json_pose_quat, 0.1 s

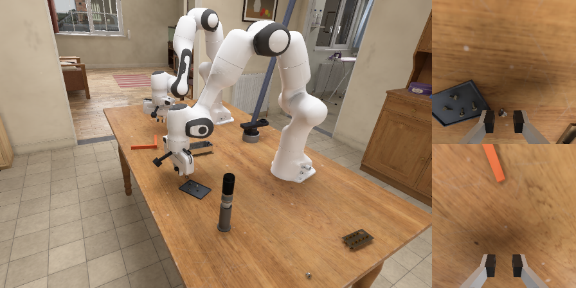R 454 -312 75, 0 0 -100, 77 -63 0, 21. L 549 209 53, 0 0 -100, 10 -100 0, 24. Camera 879 1028 630, -47 -76 -45, -87 50 6
{"right": {"position": [0.454, -0.312, 0.075], "rotation": [0.002, -0.904, -0.428, 0.000], "gripper": 0.021}, "left": {"position": [0.549, 0.209, 0.053], "rotation": [0.001, -0.999, -0.049, -0.003], "gripper": 0.024}}

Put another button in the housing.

{"right": {"position": [0.456, -0.362, 0.073], "rotation": [0.002, -0.918, -0.396, 0.000], "gripper": 0.025}, "left": {"position": [0.550, 0.209, 0.054], "rotation": [0.000, -0.999, -0.048, -0.004]}}
